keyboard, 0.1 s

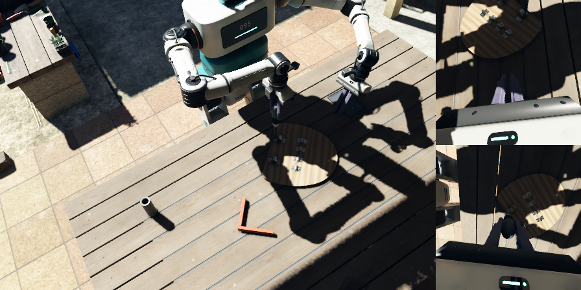R 101 1103 910, -1 100 0, 51 0 -86, 31. L 363 1212 980, -35 90 -26, -59 1 81, 10. Base. Camera 1287, -10 81 57, 99 12 0

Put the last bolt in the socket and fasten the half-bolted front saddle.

R> w1 x10 L> d17 f1 w15 i3 q1 l4
